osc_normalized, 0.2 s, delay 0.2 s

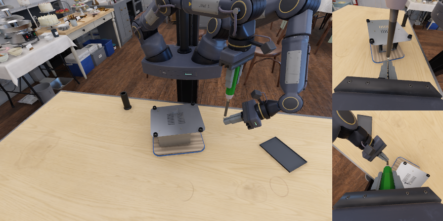R 463 260 322, 1 0 -100, 79 -62 0, 27. L 461 270 133, 0 -84 -54, -100 0 0, 2. Camera 1000 199 657, -71 -25 -66, -26 96 -8

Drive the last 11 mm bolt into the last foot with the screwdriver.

[0.001, -0.002, -0.033, 0.000, 0.000, 0.000, 1.00, 0.000, 0.004, 0.007, 0.000, 0.000, 0.000, 0.99]
